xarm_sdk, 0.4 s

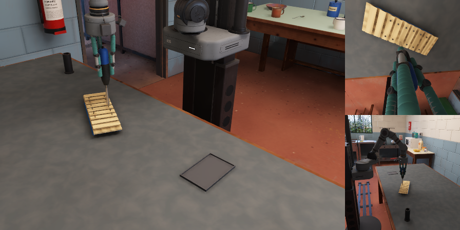R 483 -24 182, 0 0 -100, 66 -75 0, 34. Base. Camera 1081 915 612, -62 -61 -49, -71 71 1
arm.set_servo_cartesian([482.8, -23.8, 182.0, 180.0, -0.1, 41.6])
arm.set_gripper_position(229)
base.move(0.0, 0.0, 0.0)

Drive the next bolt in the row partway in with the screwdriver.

arm.set_servo_cartesian([482.3, -23.3, 178.7, 180.0, -0.1, 41.6])
arm.set_gripper_position(135)
